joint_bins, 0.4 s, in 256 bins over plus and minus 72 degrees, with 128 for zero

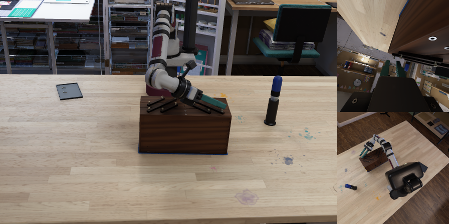R joints 9 57 67 26 107 4, 481 139 187, -13 89 -44, -94 -25 -22, 18. Camera 1669 -161 808, -87 9 -48, 8 100 4

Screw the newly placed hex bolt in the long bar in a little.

119 131 102 97 140 105 67
